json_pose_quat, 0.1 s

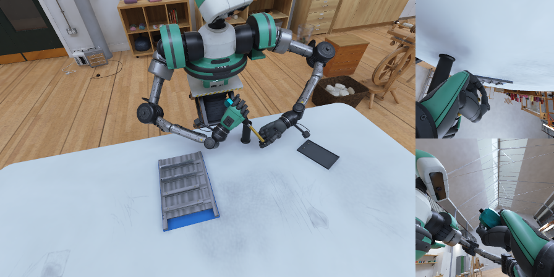R 319 34 228, -65 74 14, 43 21 88, 0, tips 36 64 103, 20 36 71, 5 35 71, -9 30 69, -21 28 68. L 479 81 98, 66 -73 18, 37 52 77, 0, tips 17 -40 106, 19 -53 108, 6 -44 65, -10 -42 57, -21 -41 53. Base. Camera 958 -240 694, -69 13 -71, 23 97 -5
{"right": {"position": [0.319, 0.034, 0.228], "rotation": [0.426, 0.078, -0.650, -0.625], "gripper": 0.000, "thumb": [0.036, 0.064, 0.103], "index": [0.020, 0.036, 0.071], "middle": [0.005, 0.035, 0.071], "ring": [-0.009, 0.030, 0.069], "little": [-0.021, 0.028, 0.068]}, "left": {"position": [0.479, 0.081, 0.098], "rotation": [0.767, 0.491, 0.414, 0.024], "gripper": 0.000, "thumb": [0.017, -0.040, 0.106], "index": [0.019, -0.053, 0.108], "middle": [0.006, -0.044, 0.065], "ring": [-0.010, -0.042, 0.057], "little": [-0.021, -0.041, 0.053]}, "base": [0.000, 0.000, 0.000]}

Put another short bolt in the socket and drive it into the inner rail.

{"right": {"rotation": [0.424, 0.080, -0.652, -0.623], "thumb": [0.034, 0.074, 0.096], "index": [0.021, 0.042, 0.051], "middle": [0.006, 0.044, 0.052], "ring": [-0.010, 0.042, 0.046], "little": [-0.022, 0.039, 0.048]}, "left": {"position": [0.476, 0.082, 0.099], "rotation": [0.762, 0.478, 0.437, 0.002], "thumb": [0.018, -0.046, 0.104], "index": [0.020, -0.047, 0.104], "middle": [0.006, -0.045, 0.063], "ring": [-0.011, -0.043, 0.055], "little": [-0.021, -0.042, 0.051]}}
